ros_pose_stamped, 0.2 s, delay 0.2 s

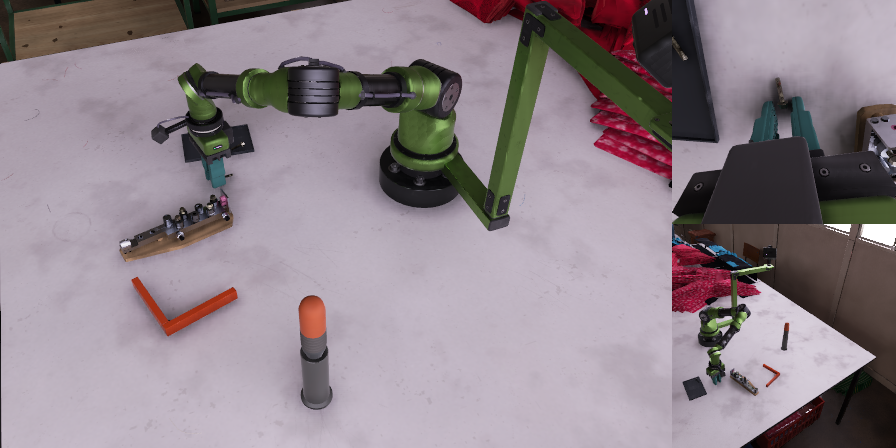R 392 -146 13, 0 0 -100, -19 98 0, 19. Camera 510 875 858, -25 -67 -70, -93 35 -1
pose: {position: {x: 0.3915, y: -0.1464, z: 0.0134}, orientation: {x: 0.095, y: -0.995, z: 0.001, w: 0.001}}
gripper: {position: 0.0191}

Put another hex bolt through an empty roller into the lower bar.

pose: {position: {x: 0.3914, y: -0.1464, z: 0.0127}, orientation: {x: 0.095, y: -0.995, z: 0.002, w: 0.001}}
gripper: {position: 0.0161}
